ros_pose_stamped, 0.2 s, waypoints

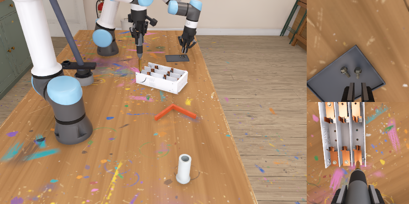R 311 9 1002, 0 1 -100, -50 -87 -1, 32. L 580 317 825, -16 -4 -99, 84 -53 -12, 10. Camera 396 -1185 1437, -1 83 -56, 100 1 0
right_pose: {position: {x: 0.3112, y: 0.0090, z: 1.0019}, orientation: {x: -0.966, y: 0.258, z: 0.003, w: 0.004}}
right_gripper: {position: 0.0320}
left_pose: {position: {x: 0.5798, y: 0.3166, z: 0.8247}, orientation: {x: -0.872, y: -0.482, z: 0.082, w: 0.021}}
left_gripper: {position: 0.0100}

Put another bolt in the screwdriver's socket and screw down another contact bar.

right_pose: {position: {x: 0.3112, y: 0.0088, z: 1.0022}, orientation: {x: -0.966, y: 0.258, z: 0.003, w: 0.004}}
right_gripper: {position: 0.0224}
